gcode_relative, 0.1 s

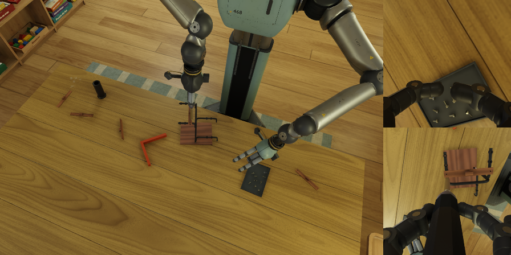R 510 -110 345, 1 -2 -100, -94 -34 0, 21, tips 0 -21 144, 23 77 145, 0 18 145, -23 78 145. L 530 187 75, 16 -36 -92, -73 58 -35, 6, tips 0 13 129, 23 -103 129, 0 -11 131, -23 -99 132. Base. Camera 1101 117 1143, -50 -19 -85, -36 93 0

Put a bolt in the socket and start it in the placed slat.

T1 G91 G1 X0.0 Y0.0 Z0.0 A0.0 B0.0 C0.0 S6.4
T2 G91 G1 X5.6 Y6.2 Z-6.5 A2.2 B1.7 C5.9 S7.9
